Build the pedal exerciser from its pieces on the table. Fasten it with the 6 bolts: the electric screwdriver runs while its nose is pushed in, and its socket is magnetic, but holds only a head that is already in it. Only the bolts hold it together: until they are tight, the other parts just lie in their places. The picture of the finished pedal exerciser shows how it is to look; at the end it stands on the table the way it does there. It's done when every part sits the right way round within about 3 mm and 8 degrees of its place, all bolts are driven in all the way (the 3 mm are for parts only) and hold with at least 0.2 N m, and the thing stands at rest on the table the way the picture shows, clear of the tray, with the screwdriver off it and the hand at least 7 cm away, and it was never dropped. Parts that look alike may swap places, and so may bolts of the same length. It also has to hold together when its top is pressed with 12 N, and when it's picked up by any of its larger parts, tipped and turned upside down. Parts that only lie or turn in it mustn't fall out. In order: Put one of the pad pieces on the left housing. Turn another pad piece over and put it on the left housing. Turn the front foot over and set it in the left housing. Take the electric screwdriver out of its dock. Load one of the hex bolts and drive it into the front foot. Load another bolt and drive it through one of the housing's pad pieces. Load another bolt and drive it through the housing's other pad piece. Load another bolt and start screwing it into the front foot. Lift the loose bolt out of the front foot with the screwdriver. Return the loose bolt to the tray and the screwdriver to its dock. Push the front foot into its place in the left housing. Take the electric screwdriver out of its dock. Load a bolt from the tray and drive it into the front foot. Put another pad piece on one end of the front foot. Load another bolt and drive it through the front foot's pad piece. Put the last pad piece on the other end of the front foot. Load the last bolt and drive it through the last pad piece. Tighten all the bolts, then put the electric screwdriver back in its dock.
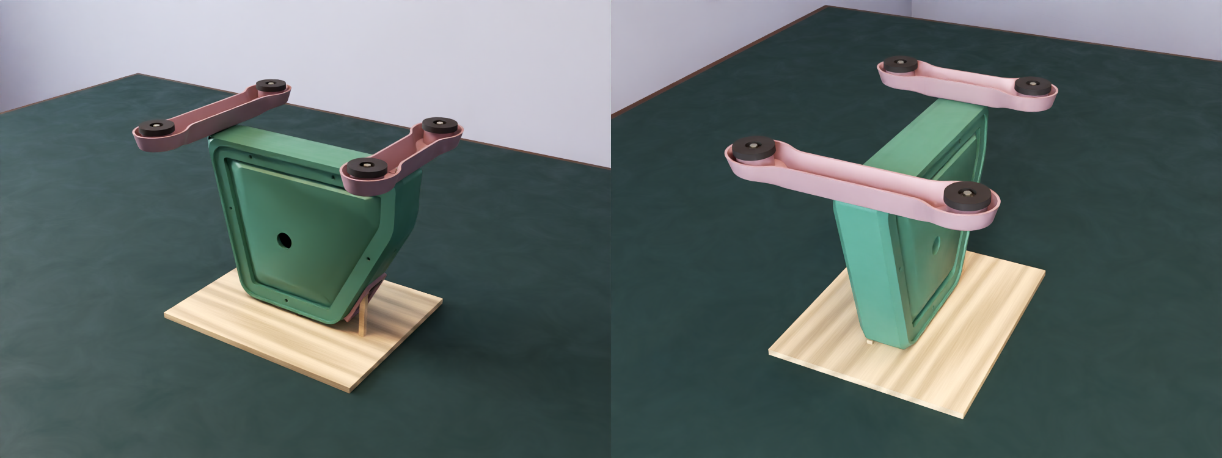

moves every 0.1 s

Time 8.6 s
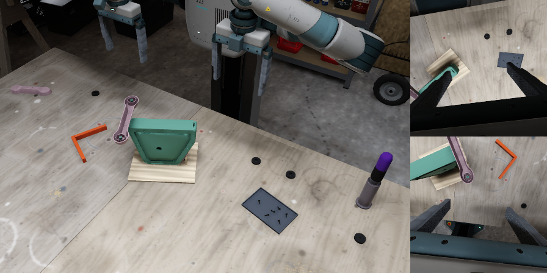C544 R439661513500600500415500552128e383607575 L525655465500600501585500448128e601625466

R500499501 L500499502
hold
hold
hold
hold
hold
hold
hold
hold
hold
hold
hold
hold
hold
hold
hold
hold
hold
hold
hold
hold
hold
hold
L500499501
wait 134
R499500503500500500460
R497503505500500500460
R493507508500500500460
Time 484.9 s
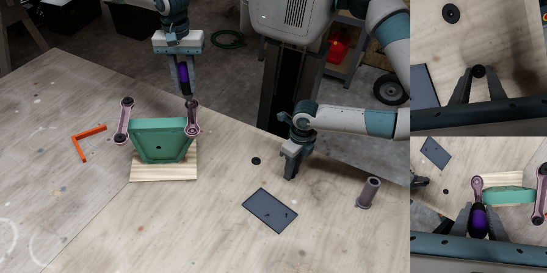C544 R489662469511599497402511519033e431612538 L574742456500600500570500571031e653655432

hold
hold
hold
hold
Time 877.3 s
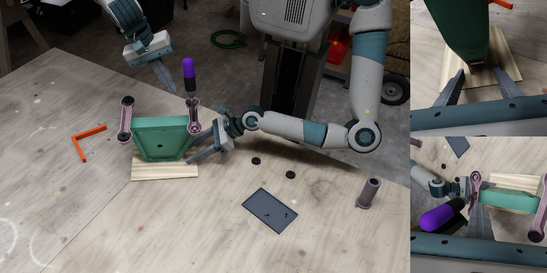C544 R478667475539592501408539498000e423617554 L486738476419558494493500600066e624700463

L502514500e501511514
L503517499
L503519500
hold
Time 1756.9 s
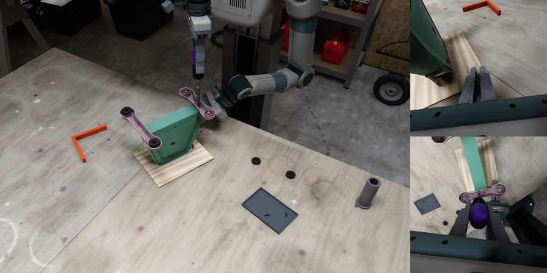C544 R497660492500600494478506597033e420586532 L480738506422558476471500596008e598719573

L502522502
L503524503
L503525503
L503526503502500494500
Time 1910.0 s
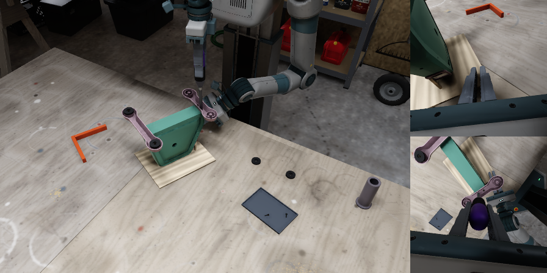C544 R499661489501600497518503598033e423584531 L481738504420555475471501596008e600719571

R501500497
R499499498
hold
hold
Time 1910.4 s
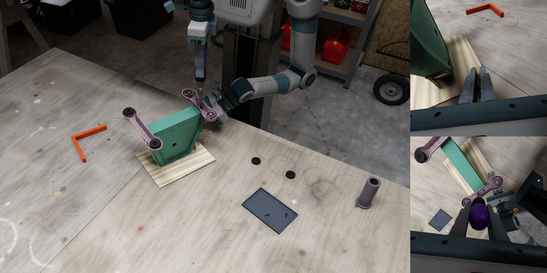C544 R499661489500600497518503598033e425584530 L481738504420555475471501596008e600719571

hold
hold
hold
hold
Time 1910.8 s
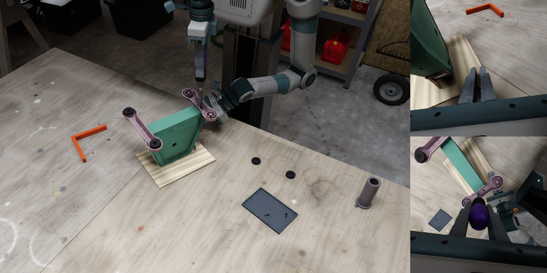C544 R499661489500600497518502598033e425584530 L481738504420555475471501596008e600719571

hold
hold
hold
hold
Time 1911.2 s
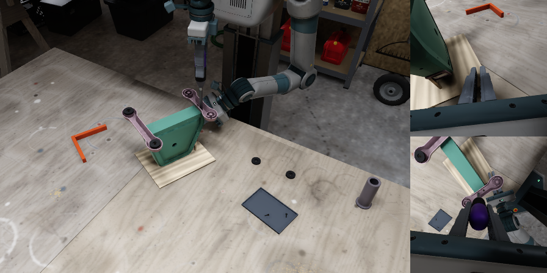C544 R499661489500600497518502598033e425584530 L481738504420555475471501596008e600719571

hold
hold
hold
hold
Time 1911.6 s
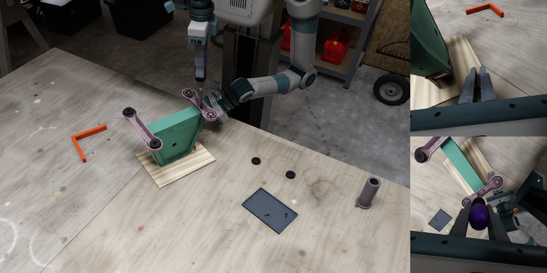C544 R499661489500600497518502598033e425584530 L481738504420555475471501596008e600719571

hold
hold
hold
hold
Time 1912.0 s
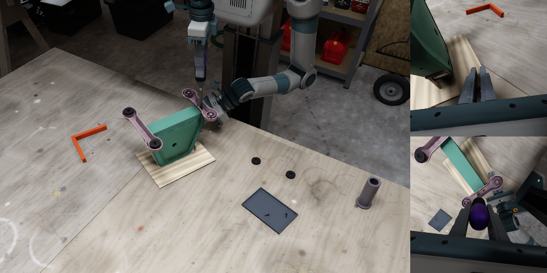C544 R499661489500600497518502598033e425584530 L481738504420555475471501596008e600719571

hold
hold
hold
hold
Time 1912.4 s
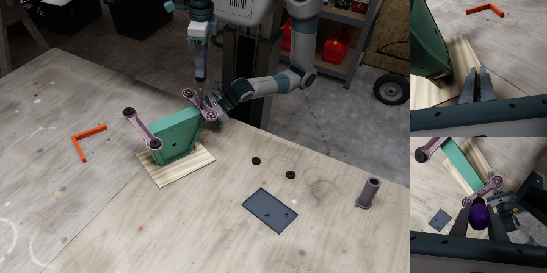C544 R499661489500600498518502598033e425584530 L481738504420555475471501596008e600719571

hold
hold
hold
hold
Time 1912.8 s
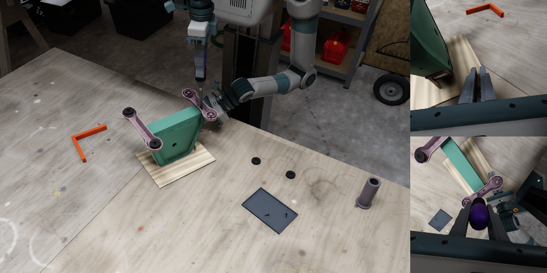C544 R499661489500600497518503598033e425584530 L481738504420555475471501596008e600719571

hold
hold
hold
hold
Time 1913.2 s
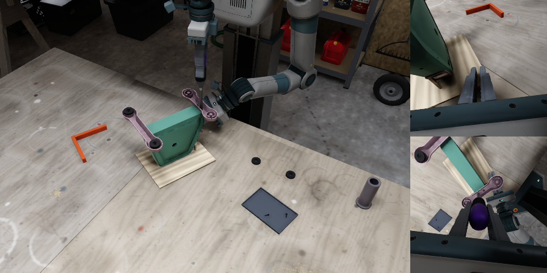C544 R499661489500600498518502598033e425584530 L481738504420555475471501596008e600719571

hold
hold
hold
hold
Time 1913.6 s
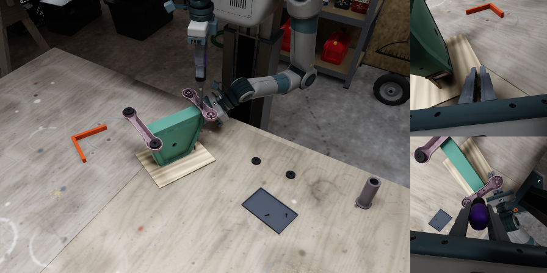C544 R499661489500600497518502598033e425584530 L481738504420555475471501596008e600719571

hold
hold
hold
hold
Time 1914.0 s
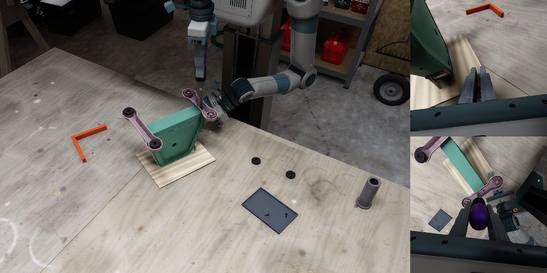C544 R499661489500600498518502598033e425584530 L481738504420555475471501596008e600719571

hold
hold
hold
hold
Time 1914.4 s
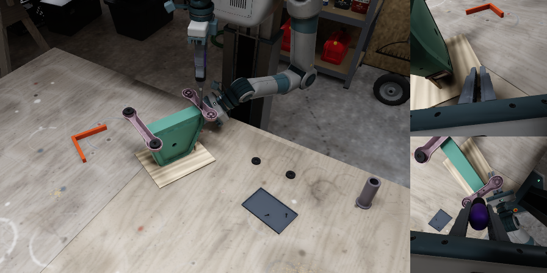C544 R499661489500600497518502598033e425584530 L481738504420555475471501596008e600719571

hold
hold
hold
hold
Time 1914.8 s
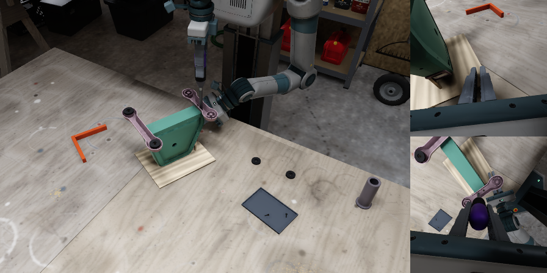C544 R499661489500600497518502598033e425584530 L481738504420555475471501596008e600719571

hold
hold
hold
hold
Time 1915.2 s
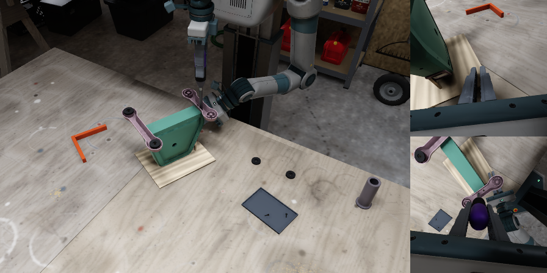C544 R499661489500600497518502598033e425584530 L481738504420555475471501596008e600719571

hold
hold
hold
hold
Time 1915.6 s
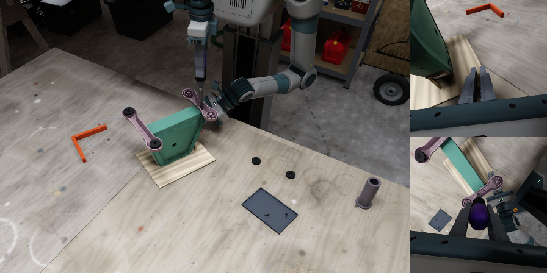C544 R499661489500600498518502598033e425584530 L481738504420555475471501596008e600719571

hold
hold
hold
hold
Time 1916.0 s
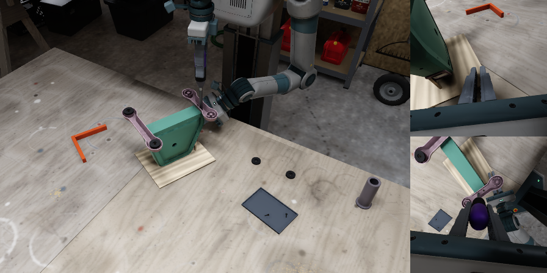C544 R499661489500600498518502598033e425584530 L481738504420555475471501596008e600719571

hold
hold
hold
hold
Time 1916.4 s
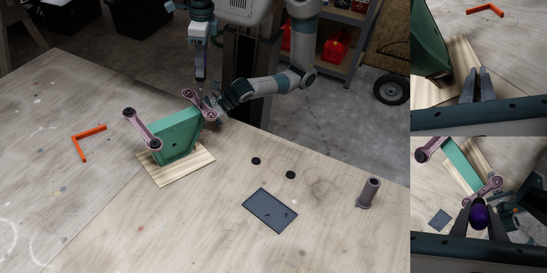C544 R499661489500600498518502598033e425584530 L481738504420555475471501596008e600719571

hold
hold
hold
hold
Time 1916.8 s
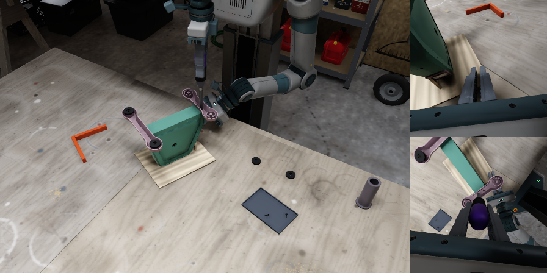C544 R499661489500600498518502598033e425584530 L481738504420555475471501596008e600719571

hold
hold
hold
hold
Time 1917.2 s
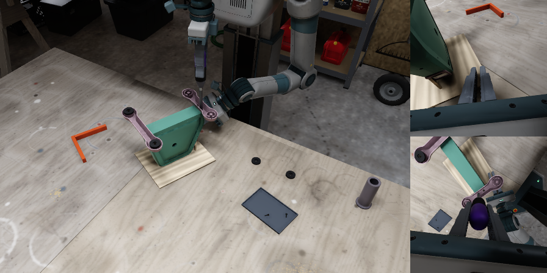C544 R499661489500600498518502598033e425583530 L481738504420555475471501596008e600719571

hold
hold
hold
hold
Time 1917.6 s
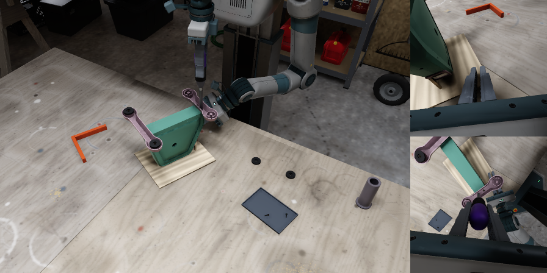C544 R499661489500600498518502598033e425583530 L481738504420555475471501596008e600719571

hold
hold
hold
hold
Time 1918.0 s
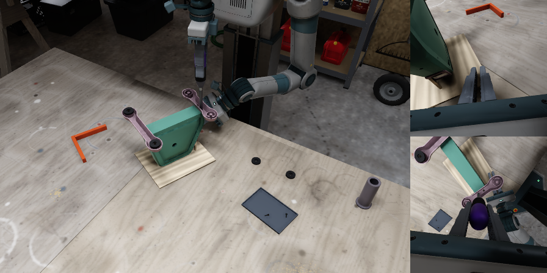C544 R499661489500600498518502598033e425583530 L481738504420555475471501596008e600719571

hold
hold
hold
hold
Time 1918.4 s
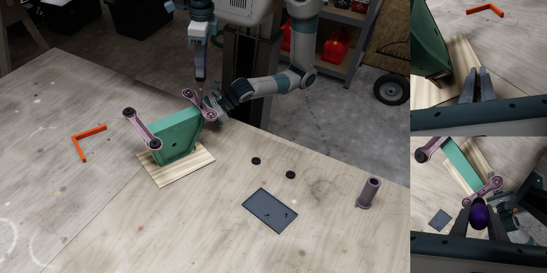C544 R499661489500600498518502598033e425583530 L481738504420555475471501596008e600719571

hold
hold
hold
hold
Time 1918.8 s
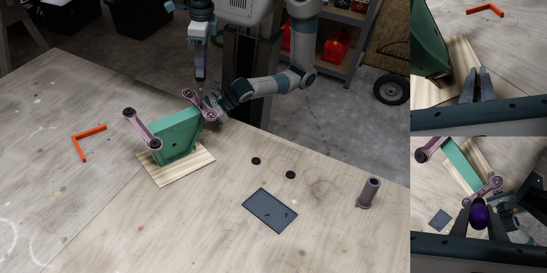C544 R499661489500600498518502598033e425583530 L481738504420555475471501596008e600719571

hold
hold
R498499498
hold
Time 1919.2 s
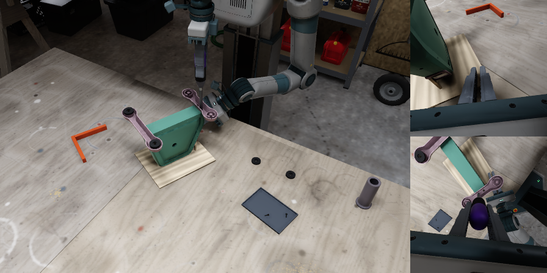C544 R499661489500600498518502598033e425583530 L481738504420555475471501596008e600719571

hold
hold
hold
hold
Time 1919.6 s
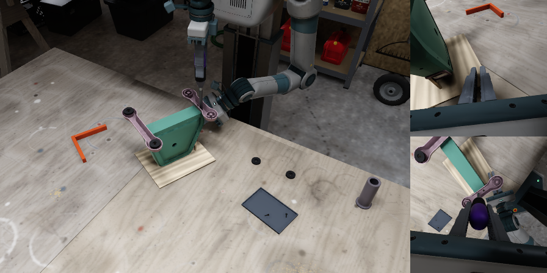C544 R499661489500600498518502598033e425584530 L481738504420555475471501596008e600719571

R498501497504500500500
R498503496506500499500
R498506494
R497508493
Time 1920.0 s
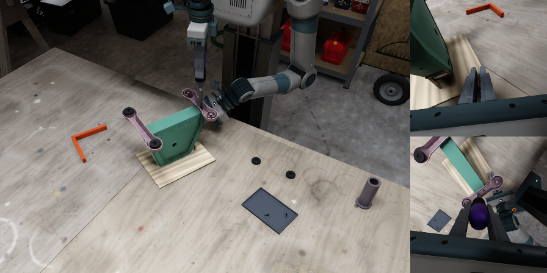C544 R499661488500600500518500598033e425584530 L481738504420555475470501596008e600719571

R497508493
R497507494504500499500
hold
hold
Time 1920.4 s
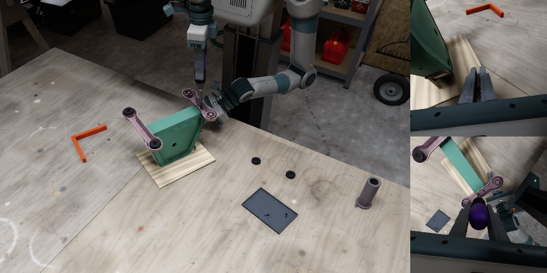C544 R499662488500600501518499598033e426585529 L481738504420555475470501596008e599719571

hold
hold
hold
hold
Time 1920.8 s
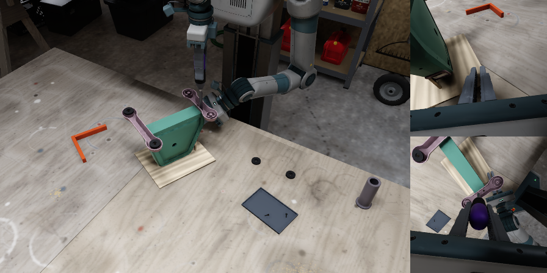C544 R499662488501600501518499598033e426585529 L481738504420555475470501596008e599719571

hold
hold
R497506495504500498500
R496507494506500497500
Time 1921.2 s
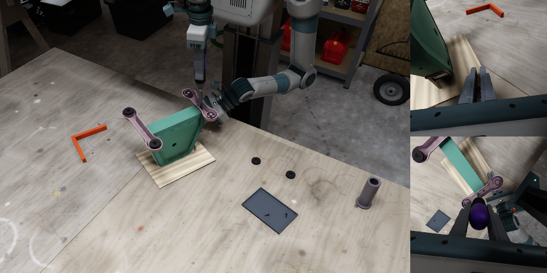C544 R499662487501600501518498598033e426586529 L481738504420555475470501596008e599719571

R496507493507500497500
R495507492
R495508493
hold
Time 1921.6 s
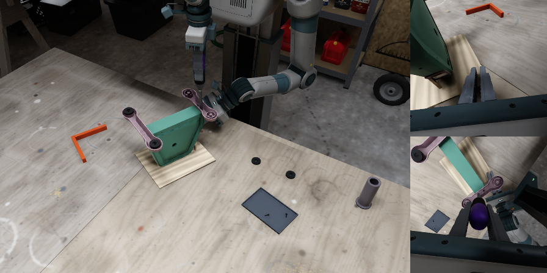C544 R498662487502600503518496598033e426587529 L481738504420555475470501596008e599719571

hold
hold
hold
hold
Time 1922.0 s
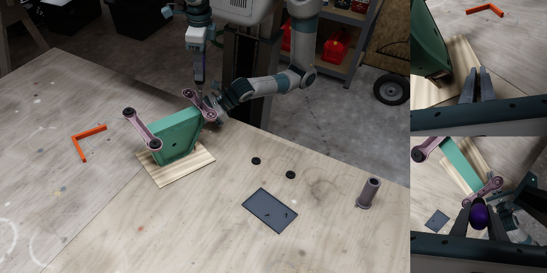C544 R498662487502600503518496598033e426587529 L481738504420555475470501596008e599719571

hold
hold
hold
hold
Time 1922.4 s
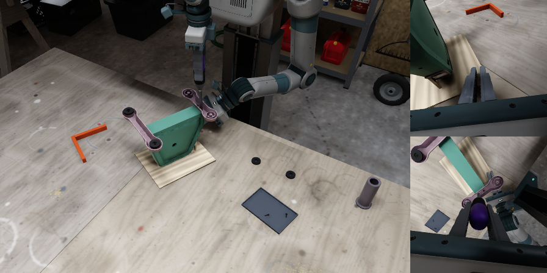C544 R498662487502600503518496598033e425587529 L481738504420555475470501596008e599719571

R496508494506500498500
R496507493508500497500
R495508492
R495508492
